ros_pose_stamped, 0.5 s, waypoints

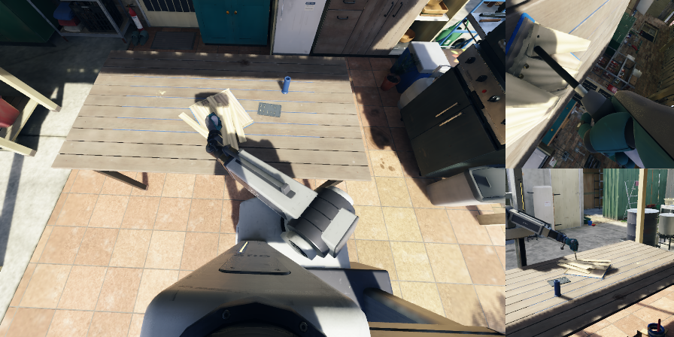R 582 362 146, 87 -45 -20, 45 89 -4, 0, tips 35 65 102, 19 32 74, 5 28 74, -8 26 69, -21 27 70. Base. Camera 9 175 884, 36 1 -93, 3 -100 0
pose: {position: {x: 0.5824, y: 0.3623, z: 0.1459}, orientation: {x: 0.169, y: 0.757, z: -0.161, w: 0.610}}
gripper: {position: 0.0000}
thumb: {thumb_x: 0.0352, thumb_y: 0.0651, thumb_z: 0.1018}
index: {index_x: 0.0186, index_y: 0.0321, index_z: 0.0744}
middle: {middle_x: 0.0054, middle_y: 0.0283, middle_z: 0.0745}
ring: {ring_x: -0.0084, ring_y: 0.0257, ring_z: 0.0694}
little: {little_x: -0.0206, little_y: 0.0271, little_z: 0.0703}
base: {forward: 0.0000, left: 0.0000, turn_left: 0.000}

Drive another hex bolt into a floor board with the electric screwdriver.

pose: {position: {x: 0.5828, y: 0.3600, z: 0.1447}, orientation: {x: 0.176, y: 0.762, z: -0.150, w: 0.605}}
thumb: {thumb_x: 0.0327, thumb_y: 0.0696, thumb_z: 0.0997}
index: {index_x: 0.0191, index_y: 0.0315, index_z: 0.0726}
middle: {middle_x: 0.0055, middle_y: 0.0295, middle_z: 0.0739}
ring: {ring_x: -0.0092, ring_y: 0.0287, ring_z: 0.0528}
little: {little_x: -0.0176, little_y: 0.0281, little_z: 0.0463}
base: {forward: 0.0000, left: -0.0002, turn_left: 0.000}
